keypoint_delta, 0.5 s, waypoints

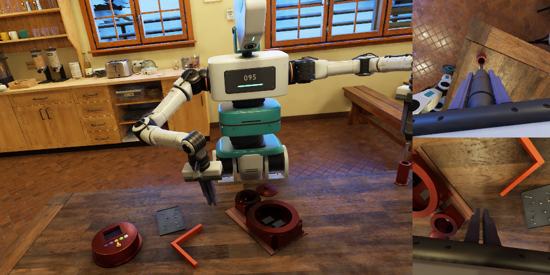R -38 608 819, 14 98 15, -97 11 23, 7. L 744 477 982, 0 100 0, 48 0 -88, 36. Base. Camera 718, -4 40 92, 100 10 0

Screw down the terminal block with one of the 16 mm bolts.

R369552509517495507521491535 L386464474483499532517499470 B500500500
